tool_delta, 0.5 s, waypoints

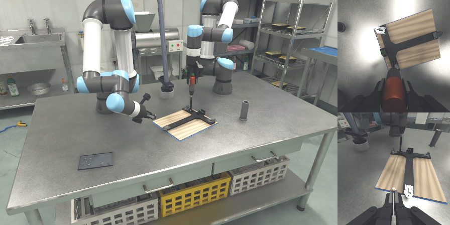R -85 605 1075, 52 59 62, 77 0 -64, 2. L 135 485 1278, 0 100 0, -94 0 -35, 35. Camera 700, 0 48 88, 100 0 0

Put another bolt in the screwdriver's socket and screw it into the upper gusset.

R500500500500500500498 L500500502500500500465
